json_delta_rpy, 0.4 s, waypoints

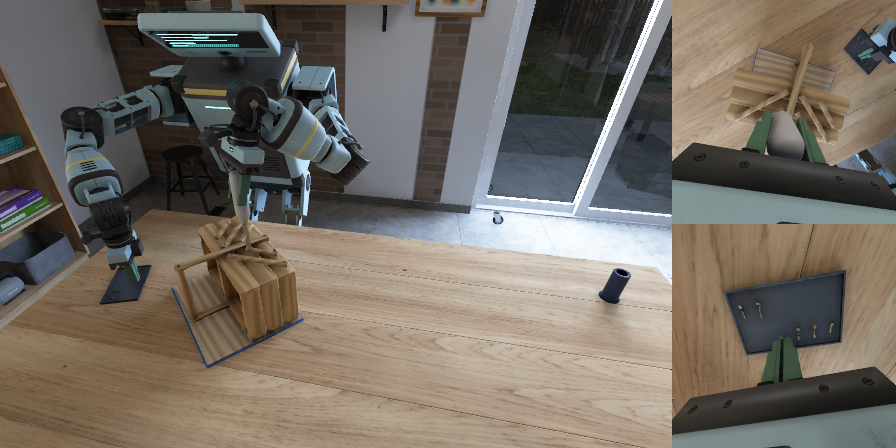R 575 -153 793, 0 0 -100, -90 -44 0, 2. L 563 200 1082, 19 -16 -97, -65 -76 0, 33. Base. Camera 1211 565 1468, -82 -18 -54, -21 98 0

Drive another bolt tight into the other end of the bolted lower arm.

{"right": {"position": {"x": 0.2, "y": 0.1, "z": -0.2}, "rotation": {"roll": 0.0, "pitch": -0.1, "yaw": -0.1}, "grip": 0.04}, "left": {"position": {"x": 0.0, "y": 0.0, "z": -5.6}, "rotation": {"roll": 0.0, "pitch": 0.1, "yaw": 0.0}, "grip": 0.00}, "base": {"forward": 0.0, "left": 0.1, "turn_left": 0.0}}
